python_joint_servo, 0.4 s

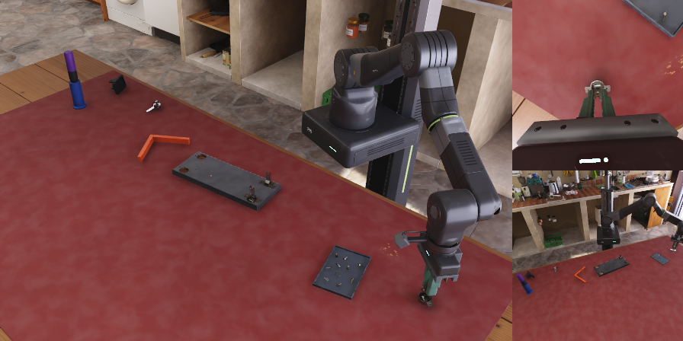R joints -72 68 46 0 66 -85, 333 637 49, 0 0 -100, -40 -92 0, 12. Torso joints 438. Base. Camera 1085 1167 971, -40 -70 -59, -87 50 0
arm.servo_j([-1.257, 1.184, 0.804, 0.005, 1.151, -1.476])
arm.gripper.move(0.012)
torso.move(0.438)
base.move(0.000, 0.000, 0.000)

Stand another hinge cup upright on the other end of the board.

arm.servo_j([-1.246, 1.115, 0.837, 0.005, 1.188, -1.452])
arm.gripper.move(0.000)
